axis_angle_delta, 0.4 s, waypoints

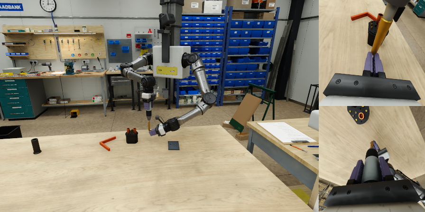R 542 110 283, 1 -2 -100, -100 -8 -1, 37. L 536 125 85, 40 -82 -41, -90 -44 0, 3. Base. Camera 1534 801 689, -81 -49 -32, -52 86 -1

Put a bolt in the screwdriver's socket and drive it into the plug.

right position: 0.1 0.0 -0.1; rotation: 0.82 0.57 0.00 0.2; gripper: 0.0
left position: 0.0 -0.1 -0.1; rotation: 0.97 0.23 0.00 0.2; gripper: 1.8
